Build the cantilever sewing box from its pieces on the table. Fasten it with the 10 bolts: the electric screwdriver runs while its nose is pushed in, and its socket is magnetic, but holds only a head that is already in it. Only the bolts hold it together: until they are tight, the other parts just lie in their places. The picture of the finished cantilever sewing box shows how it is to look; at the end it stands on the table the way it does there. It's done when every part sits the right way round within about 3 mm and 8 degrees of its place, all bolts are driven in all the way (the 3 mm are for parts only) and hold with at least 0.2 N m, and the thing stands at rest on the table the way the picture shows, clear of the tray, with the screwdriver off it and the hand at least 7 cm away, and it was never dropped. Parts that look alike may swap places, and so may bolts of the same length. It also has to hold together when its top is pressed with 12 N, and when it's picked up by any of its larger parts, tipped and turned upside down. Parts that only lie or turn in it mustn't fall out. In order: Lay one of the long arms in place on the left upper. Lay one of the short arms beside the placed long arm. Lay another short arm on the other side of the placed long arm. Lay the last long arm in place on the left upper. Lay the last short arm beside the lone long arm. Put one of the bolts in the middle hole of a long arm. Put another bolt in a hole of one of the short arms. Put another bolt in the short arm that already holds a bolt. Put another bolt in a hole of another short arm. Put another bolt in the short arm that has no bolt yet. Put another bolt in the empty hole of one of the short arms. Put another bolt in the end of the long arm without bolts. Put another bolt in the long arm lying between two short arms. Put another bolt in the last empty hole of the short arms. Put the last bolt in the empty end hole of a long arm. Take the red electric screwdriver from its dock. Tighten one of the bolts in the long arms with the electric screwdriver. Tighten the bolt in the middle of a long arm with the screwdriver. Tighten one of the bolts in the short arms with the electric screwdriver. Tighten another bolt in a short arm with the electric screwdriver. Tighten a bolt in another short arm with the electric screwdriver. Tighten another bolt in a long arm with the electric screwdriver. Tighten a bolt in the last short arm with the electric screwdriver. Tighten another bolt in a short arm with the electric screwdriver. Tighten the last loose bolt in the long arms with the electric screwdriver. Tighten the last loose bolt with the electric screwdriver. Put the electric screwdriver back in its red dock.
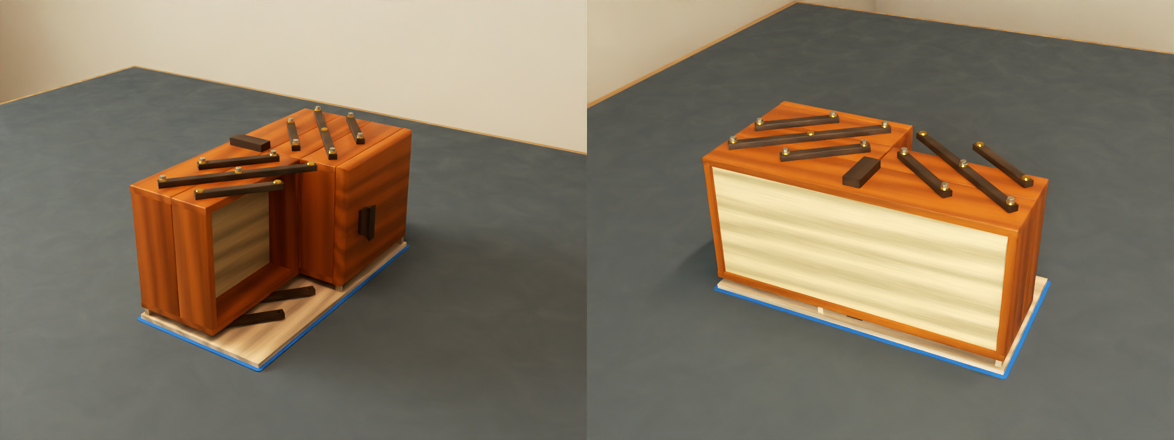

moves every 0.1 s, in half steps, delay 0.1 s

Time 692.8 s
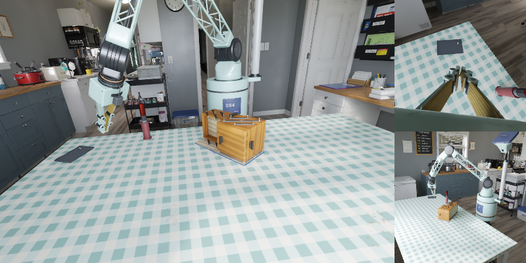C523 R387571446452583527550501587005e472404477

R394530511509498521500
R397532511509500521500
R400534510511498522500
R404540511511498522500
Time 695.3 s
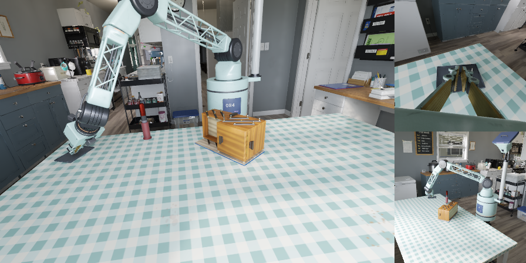C523 R346598451432562539550500586013e449448467

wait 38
R500500500
R500496500
R500490500
R500480500
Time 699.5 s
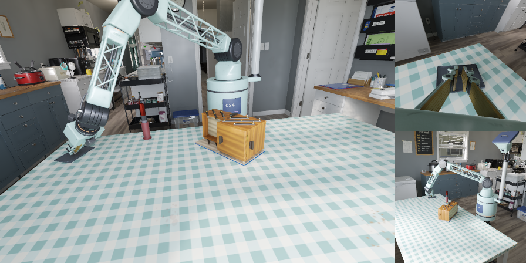C523 R346598451432562539550500586013e449448467

R504474498502506504500
R512470489508516513500
R519478479515522520500
R523502475520526524500
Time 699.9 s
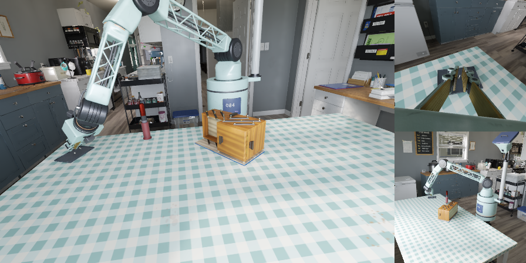C523 R348591449432555548558500582013e453451463

R521524478518524523500
R512530489513516516500
R503518500
R499508502
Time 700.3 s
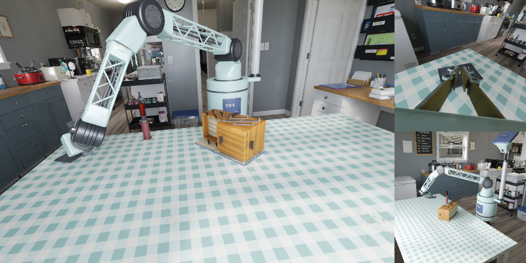C523 R351596446434544561568500574013e455469455

hold
hold
R500500500
hold
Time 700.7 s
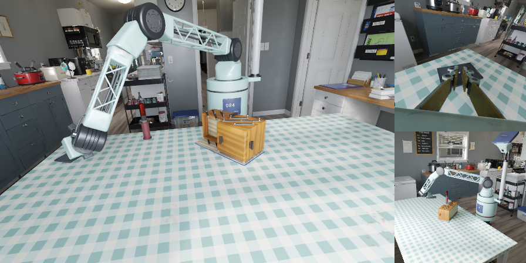C523 R351596446433543561567500574013e455470455

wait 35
R498500503
R493502507
R488504511
R488506511
